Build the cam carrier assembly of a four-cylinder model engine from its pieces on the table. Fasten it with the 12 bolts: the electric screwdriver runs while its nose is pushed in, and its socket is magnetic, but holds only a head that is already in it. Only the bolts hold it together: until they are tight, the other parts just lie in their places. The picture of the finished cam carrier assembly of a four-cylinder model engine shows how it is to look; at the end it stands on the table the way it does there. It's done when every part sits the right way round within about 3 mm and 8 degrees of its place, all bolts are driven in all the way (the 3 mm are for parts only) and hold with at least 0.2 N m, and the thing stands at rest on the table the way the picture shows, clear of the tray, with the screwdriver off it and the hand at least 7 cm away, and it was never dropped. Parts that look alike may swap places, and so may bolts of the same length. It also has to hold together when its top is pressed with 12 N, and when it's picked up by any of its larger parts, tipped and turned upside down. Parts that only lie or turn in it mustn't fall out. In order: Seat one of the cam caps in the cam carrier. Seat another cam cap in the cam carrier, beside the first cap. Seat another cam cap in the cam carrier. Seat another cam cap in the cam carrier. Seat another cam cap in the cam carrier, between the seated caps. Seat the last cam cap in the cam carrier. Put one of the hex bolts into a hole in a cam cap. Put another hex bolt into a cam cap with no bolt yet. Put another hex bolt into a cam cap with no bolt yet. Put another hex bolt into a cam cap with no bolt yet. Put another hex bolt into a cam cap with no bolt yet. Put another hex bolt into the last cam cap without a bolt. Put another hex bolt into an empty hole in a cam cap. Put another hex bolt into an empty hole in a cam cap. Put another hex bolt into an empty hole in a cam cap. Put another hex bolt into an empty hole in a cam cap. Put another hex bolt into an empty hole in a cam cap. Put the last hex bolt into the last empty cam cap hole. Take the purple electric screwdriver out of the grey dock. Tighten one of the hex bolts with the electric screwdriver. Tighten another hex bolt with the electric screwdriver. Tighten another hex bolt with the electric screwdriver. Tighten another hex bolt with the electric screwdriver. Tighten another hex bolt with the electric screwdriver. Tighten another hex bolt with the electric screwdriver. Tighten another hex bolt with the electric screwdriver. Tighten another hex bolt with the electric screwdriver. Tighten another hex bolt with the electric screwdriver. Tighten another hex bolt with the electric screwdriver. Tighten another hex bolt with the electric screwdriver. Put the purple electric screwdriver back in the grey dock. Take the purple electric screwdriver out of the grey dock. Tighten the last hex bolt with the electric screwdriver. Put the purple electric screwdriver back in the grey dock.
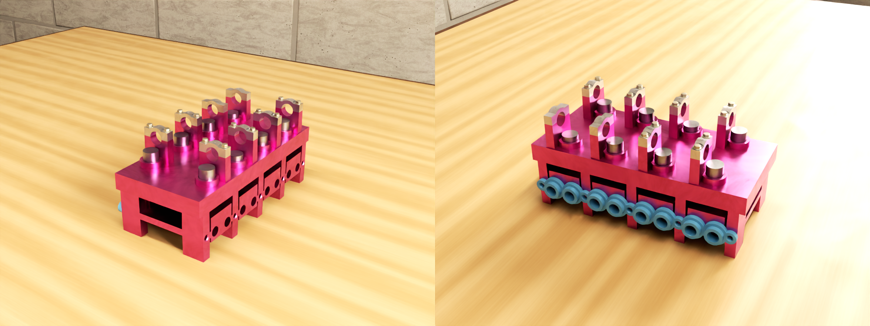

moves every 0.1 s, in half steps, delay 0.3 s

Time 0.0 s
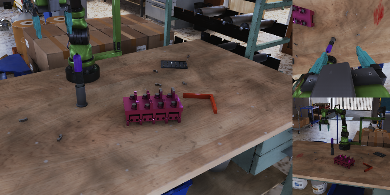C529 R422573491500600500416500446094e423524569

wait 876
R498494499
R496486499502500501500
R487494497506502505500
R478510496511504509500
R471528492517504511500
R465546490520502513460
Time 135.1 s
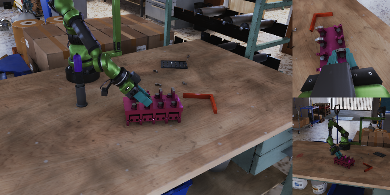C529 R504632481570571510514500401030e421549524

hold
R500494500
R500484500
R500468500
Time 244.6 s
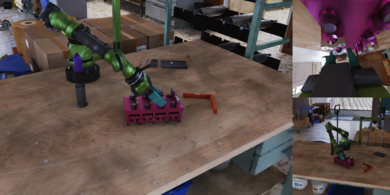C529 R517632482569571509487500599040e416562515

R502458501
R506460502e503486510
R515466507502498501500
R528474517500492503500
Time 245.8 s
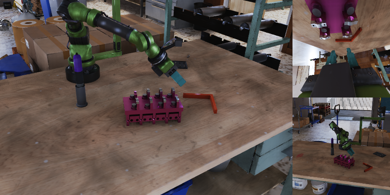C529 R541617502560576525464498593032e435558518

R562504584499484504500
R559506587499484504500e559510518
R555506589498484506500
R551508591498484506500
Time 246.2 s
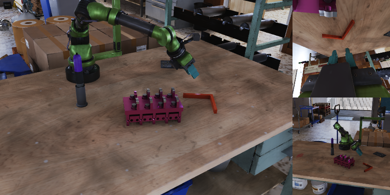C529 R555618519553578532452497588028e449558522

R548510591496486505500
R544512593496486505500
R540510595498486506500e551512532
R536512597498486506500
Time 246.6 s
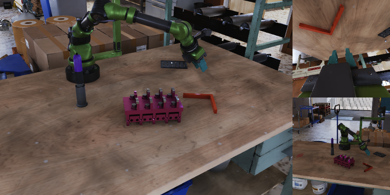C529 R565620537547581535444496583028e462560528

R535512598496486505500
R529512599496488505500
R526512599496488505500
R522512598495486503500
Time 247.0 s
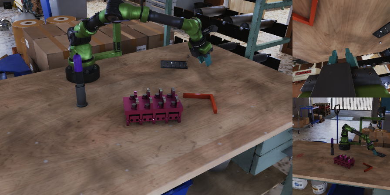C529 R574623561538584538434495575028e473562537

R519514599495486503500
R514516599495488503500
R511516603495488503500
R508516603495488503500e534518554
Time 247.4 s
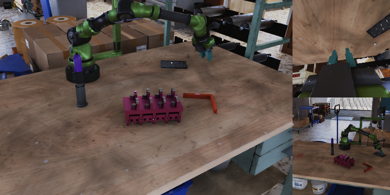C529 R578626583531587539427496569028e483564548

R504516605495488503500
R500518604495488503500
R497520602494488505500
R494520599492488504500
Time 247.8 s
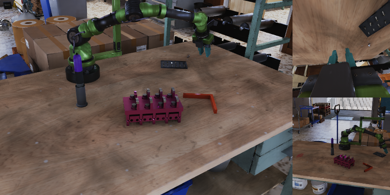C529 R579629602526589538422496563028e490567561

R490522601493488502500
R484524599493488502500
R481526596493488502500
R477530594492488501500
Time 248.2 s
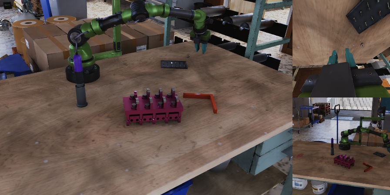C529 R578634625520592535417497555028e495571576

R474532589492488501500e507530559
R475534574492488501500e508536545
R480532558494490501500e507536533
R485528542496494502500e506530522
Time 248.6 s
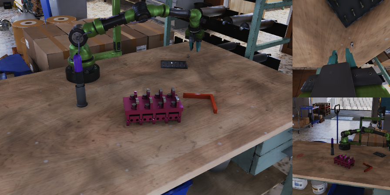C529 R573640645515594531412499548028e496576590

R490524525497498500500e505524509
R495520513
R498516506
R500510503
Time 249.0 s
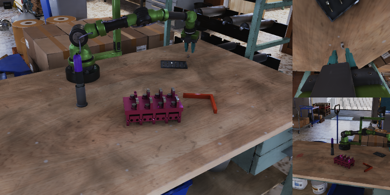C529 R569646655513595528410500543028e497583595

Re502508494
R500500500
hold
hold
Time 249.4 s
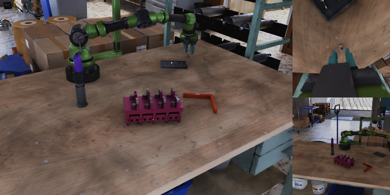C529 R569649656513595528410500543028e498585595

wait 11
R500506500
R502514501
R502516501
R502514501
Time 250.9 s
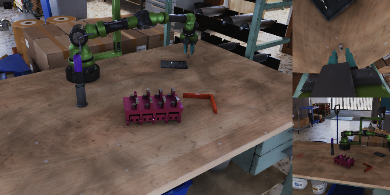C529 R569649655513595528410500543028e498585595

R500512500
R499510502
R500508500
R500506500
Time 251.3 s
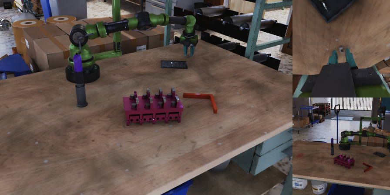C529 R569652656513595528410500543028e498587595

hold
R500502500
hold
hold
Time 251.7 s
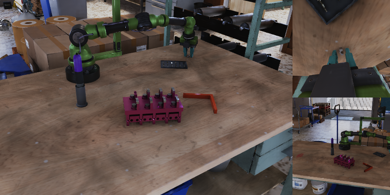C529 R569653656513595528410500543028e498588595

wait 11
R500500500500498500496
hold
hold
hold
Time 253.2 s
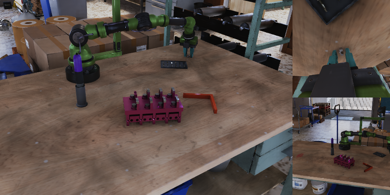C529 R569654656513595528410500543028e498588595

hold
R500500500500502500496
hold
R501500498498500499496
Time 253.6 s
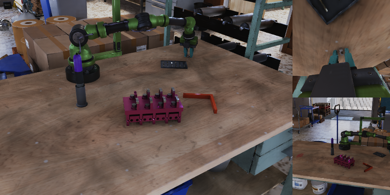C529 R569654656513595528409500542024e498588596

hold
R499500502500500500496
hold
R500500500500500500497
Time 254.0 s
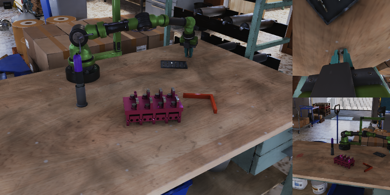C529 R569654656513595527410500543012e498588596

hold
R500500500500500500497
R500500500500500500506
hold
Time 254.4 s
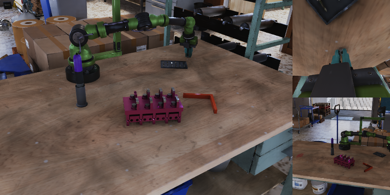C529 R569654656513595528410500543012e498588596

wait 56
R500490500
R500478500
R496470492500496500500
R492466481500494500500
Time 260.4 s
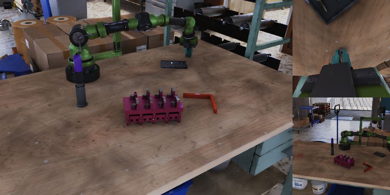C529 R569653656513595528410500543011e498587596

R484464462498486499500
R473466443497478500500
R462470425496474502500e488456415
R455476412496474502500
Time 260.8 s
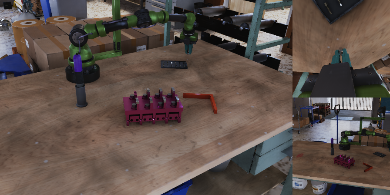C529 R567646651513595528407501538011e498581590

R451482406498478503500
R451486403498480506500
R448490404497484508500
R449492402498488506500e462474422
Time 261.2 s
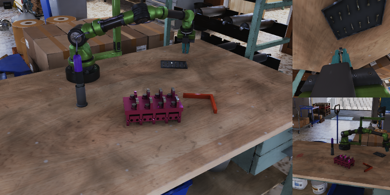C529 R558640633507596527402502521011e494571571

R448494404498492506500
R448496404499496507500
R450498405e449480432
R451502403501502506500
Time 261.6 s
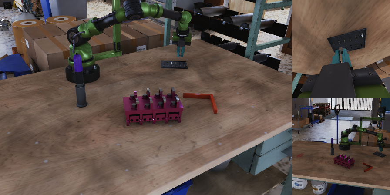C529 R547638612501596526401498511011e485564553

R450504405502504504500
R449506407503508502500e436488440
R447508408503512502500
R447512408502514501500
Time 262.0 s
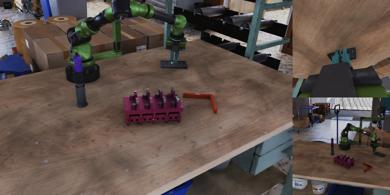C529 R536638592499596527401495512011e473559539

R449514409501516498500e426492452
R449516409502520497500
R450522415502522497500
R453526420501524496500
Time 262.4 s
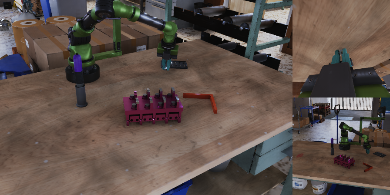C529 R525641572502596529403495523011e457557527

R464530436499522494500e444502477
R474530455498518496500
R485530473498510499500
R491526485498504499500
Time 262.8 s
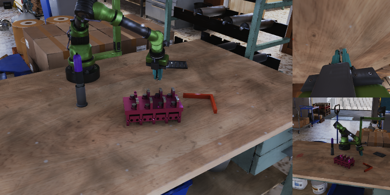C529 R516646555511595529408499539011e442556521

R496522492
R500516497
R500510500
R500508500
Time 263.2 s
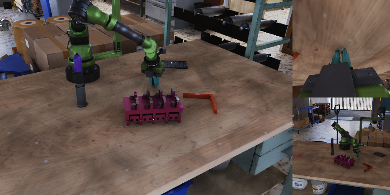C529 R513652551513595528410500543011e440558519

hold
hold
hold
hold
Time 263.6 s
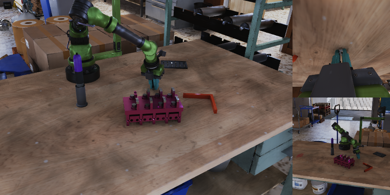C529 R513654551513595528410500543011e441559519

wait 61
R500500500500500500529
hold
hold
hold
hold
hold
hold
hold
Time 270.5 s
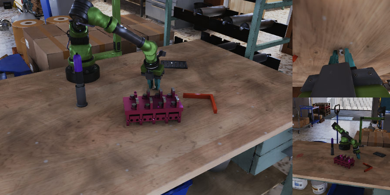C529 R513654551513595528410500543038e441559519

hold
R500490500
R499482502500502503500
R500484500501508511500
R500492500502514520500
R500494500501518528500e534502511
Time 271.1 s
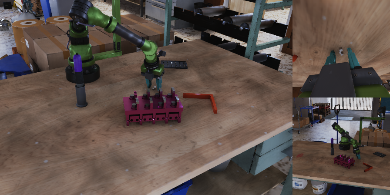C529 R513652551513595528410500543040e441558520

R500494500499524534500
R497494500498528539500
R497492500498530542500
R500492500494532543500
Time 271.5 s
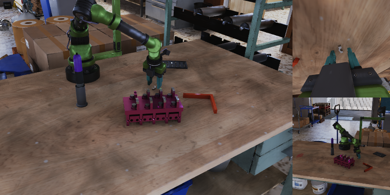C529 R513650551497596527419482556040e448557522

R500494500492532542500
R497494500491532541500
R497494500488532541500e550520521
R498496499485532539500
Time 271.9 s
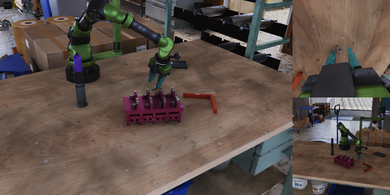C529 R513648551474592527443462573040e460558528

R497496500483534538500
R497496500482534536500
R500496500480534535500
R498496499477536533500
